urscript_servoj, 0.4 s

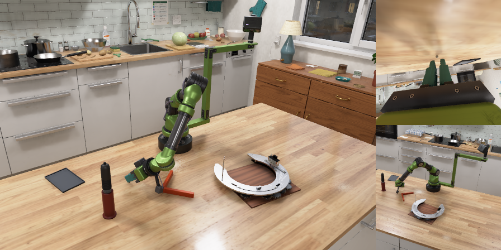R joints 15 50 -32 105 -44 68 116, 155 -332 31, -73 -28 -62, 36 -93 0, 12. Camera 1101 -796 747, -71 56 -42, 61 79 3
servoj([0.2695, 0.8661, -0.5620, 1.8410, -0.7614, 1.1897, 2.0269])
rq_move(222)

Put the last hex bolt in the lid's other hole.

servoj([0.2776, 0.8680, -0.5521, 1.8457, -0.7714, 1.1782, 2.0405])
